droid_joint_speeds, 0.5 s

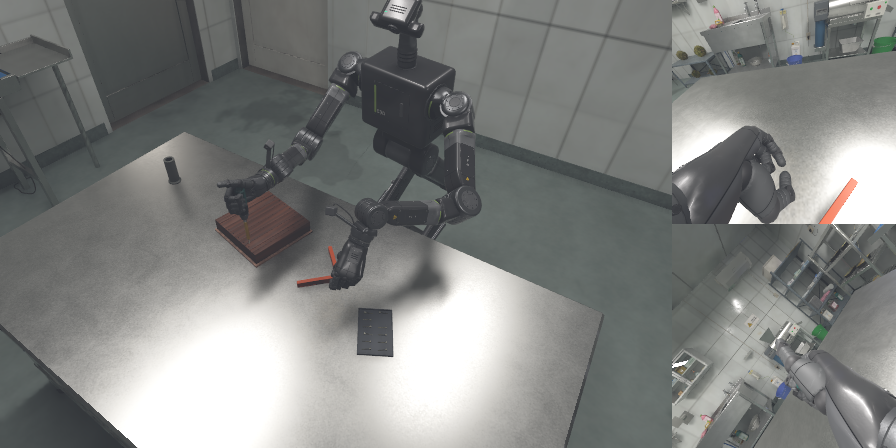R joints 57 -2 -31 66 -20 -27 131, 763 25 265, 64 77 2, 77 -64 0, 0, tips 65 95 79, 22 48 75, 5 44 74, -11 42 72, -29 46 74. L joints 61 37 -43 79 39 -73 69, 667 278 94, 15 -37 -92, -82 -57 10, 0, tips 17 -35 107, 18 -58 108, 6 -43 74, -10 -40 66, -21 -39 60. Torso joints 230. Base. Camera 1249 845 1059, -53 -51 -68, -69 72 1

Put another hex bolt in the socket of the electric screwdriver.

[0.00, 0.03, -0.07, -0.02, -0.08, 0.03, 0.14, 1.00, 0.000, 0.000, 0.000, 0.000, 0.000, 0.000, 0.000, 0.000, 0.000, 0.000, 0.000, 0.000, 0.000, 0.000, 0.000, 0.16, 0.09, -0.13, -0.37, -0.15, -0.01, -0.39, 0.99, 0.000, 0.000, 0.000, 0.000, 0.000, 0.000, 0.000, 0.000, 0.000, 0.000, 0.000, 0.000, 0.000, 0.000, 0.000, 0.000, 0.000, 0.000, 0.000]
